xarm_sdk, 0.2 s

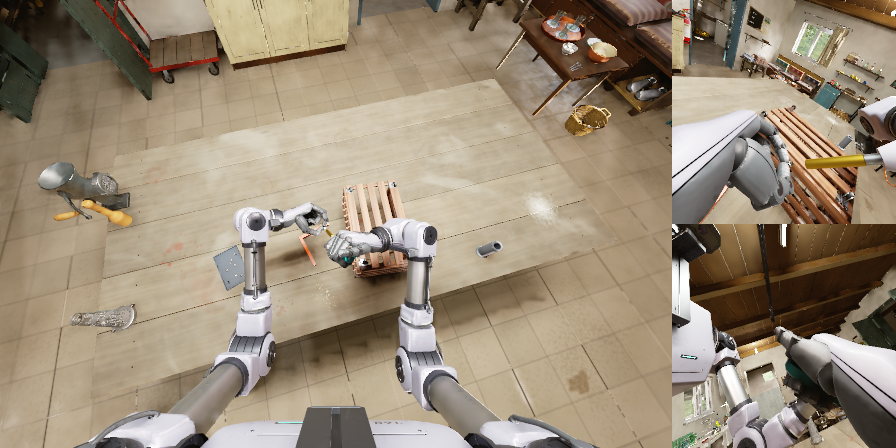R 292 6 370, -79 61 -10, 41 64 65, 0, tips 65 97 79, 21 35 74, 5 31 68, -10 31 66, -28 43 73. L 455 34 216, -39 -76 -52, -90 42 7, 0, tips 16 -40 108, 21 -51 109, 5 -44 68, -12 -41 60, -27 -39 55. Base. Head 0 69. Camera 216 0 869, 36 0 -93, 0 -100 0
right.set_servo_cartesian([291.6, 6.3, 369.6, 98.6, -48.8, -134.1])
right.set_gripper_position(0)
right.move_thumb(65.0, 96.5, 78.6)
right.move_index(20.7, 34.9, 74.2)
right.move_middle(5.0, 31.3, 68.1)
right.move_ring(-10.5, 30.7, 65.7)
right.move_little(-27.9, 42.8, 73.3)
left.set_servo_cartesian([454.7, 33.9, 216.0, 171.9, -58.3, -108.0])
left.set_gripper_position(0)
left.move_thumb(15.8, -39.5, 108.0)
left.move_index(21.2, -51.0, 109.2)
left.move_middle(5.0, -43.6, 68.1)
left.move_ring(-11.5, -41.2, 60.2)
left.move_little(-27.4, -38.6, 54.6)
base.move(0.0, 0.0, 0.0)
head.move(0.0, 68.8)

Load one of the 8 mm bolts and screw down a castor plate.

right.set_servo_cartesian([292.0, 6.7, 370.2, 99.2, -48.5, -134.5])
right.set_gripper_position(4)
right.move_thumb(64.2, 95.1, 79.6)
right.move_index(20.7, 36.2, 67.6)
right.move_middle(5.0, 34.2, 62.2)
right.move_ring(-10.5, 33.3, 61.4)
right.move_little(-27.9, 42.9, 70.4)
left.set_servo_cartesian([448.7, 29.9, 223.0, 171.8, -58.3, -108.1])
left.set_gripper_position(2)
left.move_thumb(15.7, -41.4, 107.1)
left.move_index(21.3, -48.5, 108.4)
left.move_middle(5.0, -43.6, 68.0)
left.move_ring(-11.5, -41.2, 60.1)
left.move_little(-27.3, -38.7, 54.5)
